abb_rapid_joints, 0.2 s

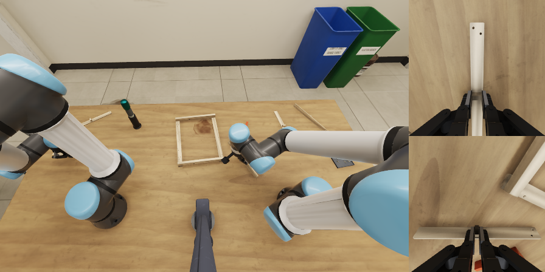R joints 30 -5 146 140 103 91, 283 -197 46, 10 -21 -97, 87 49 -1, 7. L joints -63 4 139 143 90 19, 346 681 33, 0 -1 -100, -99 15 0, 17. Camera -91 -2 850, 53 -2 -85, -3 -100 0
T_ROB_R: MoveAbsJ [30.4,-5.1,146.2,140.2,103.1,91.2], vmax, fine, tool0;
T_ROB_R: g_MoveTo 6.8;
T_ROB_L: MoveAbsJ [-62.9,4.2,139.2,143.1,90.0,18.5], vmax, fine, tool0;
T_ROB_L: g_MoveTo 16.8;

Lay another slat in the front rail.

T_ROB_R: MoveAbsJ [12.1,-11.9,149.3,135.3,83.8,72.6], vmax, fine, tool0;
T_ROB_R: g_MoveTo 0.0;
T_ROB_L: MoveAbsJ [-62.8,4.1,139.2,143.2,90.1,18.6], vmax, fine, tool0;
T_ROB_L: g_MoveTo 0.0;
